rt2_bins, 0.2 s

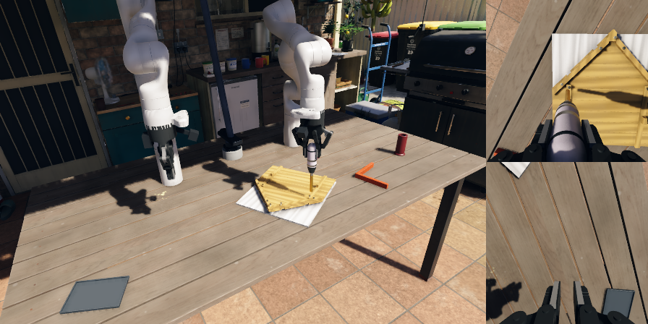R 439 -398 251, 0 0 -100, 94 -33 0, 14. L 519 59 210, 3 2 -100, -87 -50 -3, 32. Camera 1196 -535 641, -80 39 -46, 47 88 -7

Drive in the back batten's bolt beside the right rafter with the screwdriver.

0 128 128 128 128 128 128 213 128 129 127 125 129 128 255
